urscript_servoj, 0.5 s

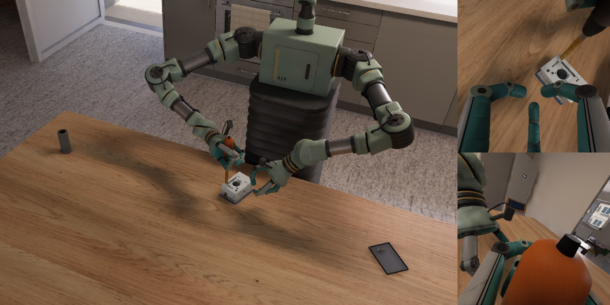R joints 67 51 -100 117 103 32 44, 528 -56 204, 61 79 2, 78 -61 -13, 0, tips 0 0 136, -14 -15 80, 1 -1 86. L joints 87 34 -113 110 -124 31 -35, 494 2 84, 23 -63 -74, -50 -73 46, 26, tips 0 21 132, 18 -11 132, -18 -10 133. Torso joints 338. Base. Camera 1637 313 1158, -74 -27 -61, -37 93 4
servoj([1.1633, 0.8845, -1.7463, 2.0375, 1.7963, 0.5516, 0.7713]) # right
rq_move(255) # right
set_thumb([0.000, 0.000, 0.136]) # right
set_index([-0.014, -0.015, 0.080]) # right
set_middle([0.001, -0.001, 0.086]) # right
servoj([1.5127, 0.5879, -1.9704, 1.9202, -2.1598, 0.5415, -0.6046]) # left
rq_move(209) # left
set_thumb([0.000, 0.021, 0.132]) # left
set_index([0.018, -0.011, 0.132]) # left
set_middle([-0.018, -0.010, 0.133]) # left
set_torso([0.338])
set_base([0.000, 0.000, 0.0000])

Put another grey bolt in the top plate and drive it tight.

servoj([1.1609, 0.8867, -1.7469, 2.0345, 1.7943, 0.5461, 0.7763]) # right
rq_move(251) # right
set_index([0.019, 0.002, 0.021]) # right
set_middle([-0.013, 0.014, 0.020]) # right
servoj([1.5125, 0.5881, -1.9701, 1.9207, -2.1615, 0.5423, -0.6035]) # left
set_index([0.018, -0.010, 0.133]) # left
